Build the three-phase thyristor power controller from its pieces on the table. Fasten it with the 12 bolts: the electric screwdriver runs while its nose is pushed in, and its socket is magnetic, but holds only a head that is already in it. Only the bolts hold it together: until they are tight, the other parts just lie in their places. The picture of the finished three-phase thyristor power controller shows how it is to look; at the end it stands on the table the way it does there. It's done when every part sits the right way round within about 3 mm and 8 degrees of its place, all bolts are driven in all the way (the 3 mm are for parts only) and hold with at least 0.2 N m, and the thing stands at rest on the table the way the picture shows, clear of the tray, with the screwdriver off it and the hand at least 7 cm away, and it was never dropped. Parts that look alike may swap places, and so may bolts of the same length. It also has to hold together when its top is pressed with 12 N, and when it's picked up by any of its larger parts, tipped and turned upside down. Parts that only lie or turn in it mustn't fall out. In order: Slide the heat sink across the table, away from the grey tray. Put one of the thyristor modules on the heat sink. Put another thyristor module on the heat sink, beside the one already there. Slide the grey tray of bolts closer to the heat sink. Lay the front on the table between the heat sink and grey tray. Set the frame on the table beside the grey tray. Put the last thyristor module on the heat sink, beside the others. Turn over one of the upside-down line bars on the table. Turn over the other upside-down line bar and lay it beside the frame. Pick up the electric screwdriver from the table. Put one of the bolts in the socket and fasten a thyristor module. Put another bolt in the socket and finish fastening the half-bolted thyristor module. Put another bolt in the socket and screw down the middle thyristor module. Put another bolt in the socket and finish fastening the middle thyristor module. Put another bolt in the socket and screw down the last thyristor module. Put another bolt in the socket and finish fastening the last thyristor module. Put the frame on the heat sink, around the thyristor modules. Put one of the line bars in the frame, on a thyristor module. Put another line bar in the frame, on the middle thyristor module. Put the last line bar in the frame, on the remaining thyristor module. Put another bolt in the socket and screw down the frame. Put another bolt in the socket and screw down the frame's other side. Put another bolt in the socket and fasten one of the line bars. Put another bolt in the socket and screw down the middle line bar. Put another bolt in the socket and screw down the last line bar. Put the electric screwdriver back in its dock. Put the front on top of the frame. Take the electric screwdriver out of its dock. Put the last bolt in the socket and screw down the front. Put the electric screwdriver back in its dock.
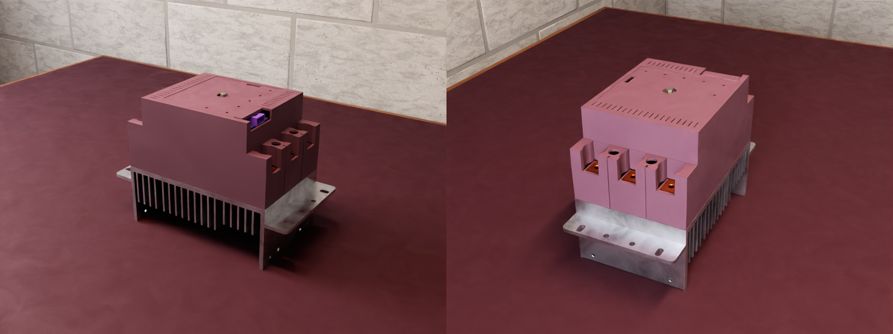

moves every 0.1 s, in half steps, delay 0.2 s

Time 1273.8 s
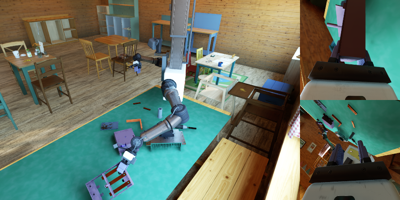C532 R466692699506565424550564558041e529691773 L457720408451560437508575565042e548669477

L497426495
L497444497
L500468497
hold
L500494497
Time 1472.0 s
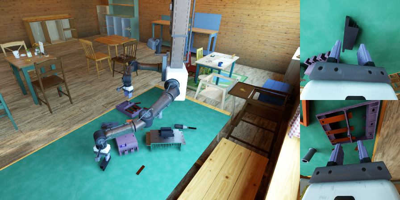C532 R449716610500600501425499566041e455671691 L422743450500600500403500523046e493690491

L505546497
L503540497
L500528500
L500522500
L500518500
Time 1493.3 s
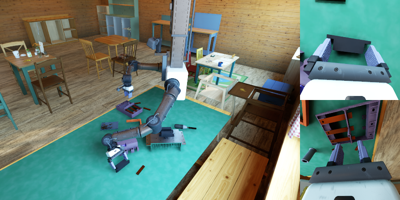C532 R449716610500600501425500566041e455671691 L450751446545579458431500427094e507698485

hold
hold
L501500498500500500460
L501500498500500500460
L500500500500500500460
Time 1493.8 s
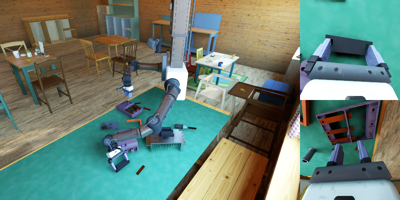C532 R449716610500600501425500566041e455671691 L451753445545579457431500427094e507699485

hold
hold
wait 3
L500500500500500500490
L500500500500500500490
L500500500500500500490
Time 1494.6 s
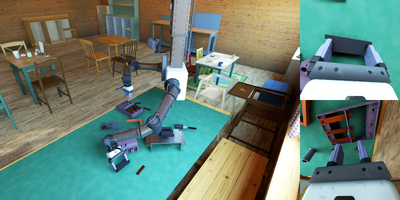C532 R449716610500600501425499566041e455671691 L451753445545579457431500427088e507699485

L500488500
L498474499
L498454499e504476493
L498440499
L500452500
hold
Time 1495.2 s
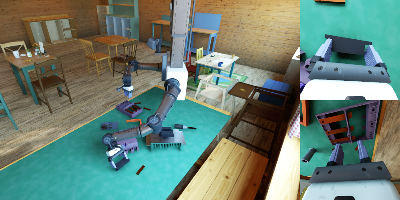C532 R449716610500600501425499566041e455670691 L451748445545579457431500427087e508697484

L502498501
hold
hold
hold
hold
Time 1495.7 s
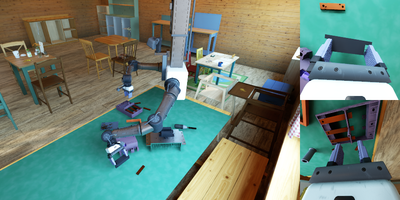C532 R449716610500600501425499566041e455670691 L451742445545579457431500427087e509694483

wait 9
L502498501501500498500
L515488507510502498500
L533474514521504499500
L559464523536506501500
L578458534547510503500
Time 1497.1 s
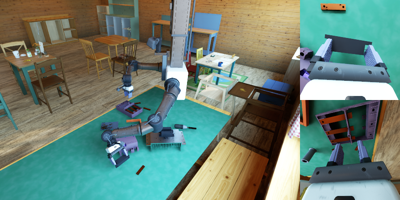C532 R449716610500600501425499566041e455670691 L452741446545579459431502428087e510693483

L587460539552512507500
L589462540553512508500
L586464540555514509500
L585466542557514513500e596420491
L588468544556514518500
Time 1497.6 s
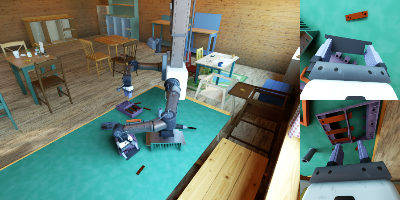C532 R449716610500600500425500566041e455670691 L468732453540591485425523438087e532679474

L589470546554514519500
L591472544552516522500
L592474543552514525500
L594476544552514528500
L594478544550514531500e594474528
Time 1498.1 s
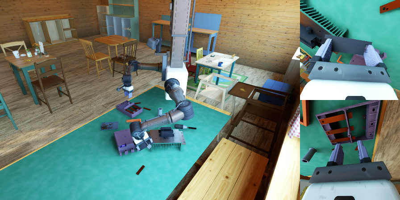C532 R449716610500600500425500566041e455671691 L493724465526592528412535468087e556658475

L592480543548512532500
L592482543549510535500
L590490541545510537500
L585498539542508537500
L559516529529504524500
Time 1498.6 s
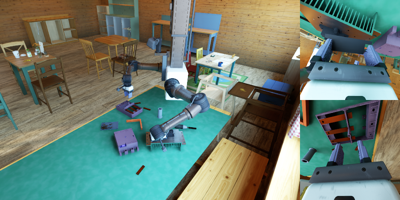C532 R449716610500600500425500566041e455671691 L517718477507576564402517491087e580651482

L530530514514502511500
L507524504505502504500
hold
hold
hold
